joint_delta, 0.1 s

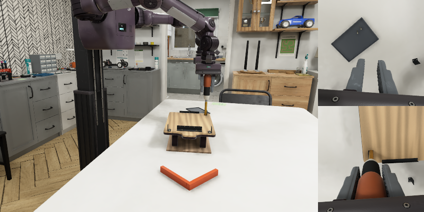R joints 98 -4 -124 60 -63 23 49, 563 8 207, 1 -1 -100, -95 -31 0, 35. L joints 97 57 -108 102 -77 1 -46, 465 291 228, 0 0 -100, -1 -100 0, 20. Torso joints 824. Base. Camera 778 -1045 395, -39 89 -25, 92 40 1

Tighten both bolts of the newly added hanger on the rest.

R503499503500495501506466 L501500500500499500500500 B500500500
